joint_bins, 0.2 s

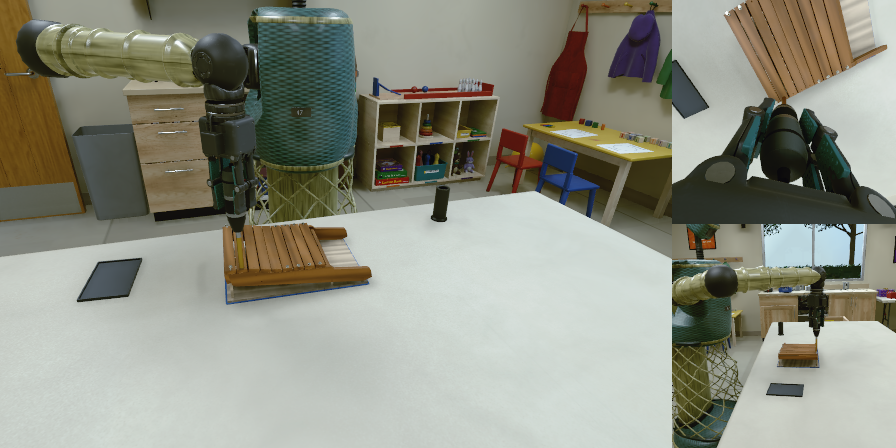R joints 100 39 85 99 98 89 92, 763 -123 223, 0 0 -100, 53 85 0, 35. Torso joints 595. Base. Camera 1463 4 517, -89 8 -45, 8 100 2

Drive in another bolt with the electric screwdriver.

128 128 128 128 128 128 128 58 128 128 128 128
